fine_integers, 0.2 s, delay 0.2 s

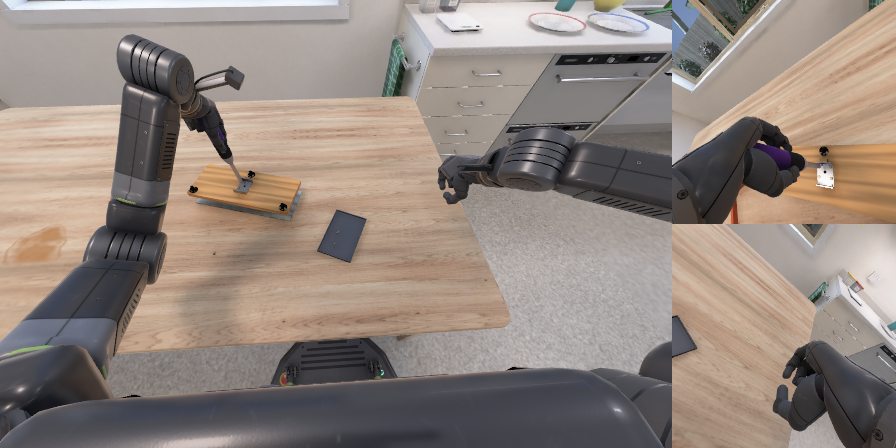R 440 -287 143, 0 1 -100, 100 0 0, 2, tips 18 34 107, 18 60 108, 7 43 74, -10 40 66, -21 39 60. L 584 249 200, -5 3 -100, -97 -25 4, 22, tips 20 -28 123, 24 -65 125, 5 -64 124, -10 -43 56, -22 -42 51. Base. Head -3 53. Camera 103 -6 561, 54 -3 -84, -6 -100 0
43954,-28655,14332,-22142,-22221,-41,249,1760,3410,10657,1849,5999,10778,658,4318,7372,-967,4000,6607,-2124,3911,5954,58401,24945,19972,24731,-19180,-862,2169,2017,-2799,12342,2405,-6493,12474,500,-6443,12368,-1032,-4328,5600,-2189,-4180,5090,0,0,0,-590,9224

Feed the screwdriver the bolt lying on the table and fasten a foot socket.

44092,-28610,14272,-22142,-22224,-14,275,1762,3375,10633,1783,6056,10826,656,4332,7311,-970,4000,6619,-2109,3919,6004,58403,24912,20134,24607,-19122,-1002,687,1813,-5205,11542,2205,-5293,12074,606,-5558,12073,-1004,-4206,5635,-2152,-4181,5092,2,-3,-1,-592,9224
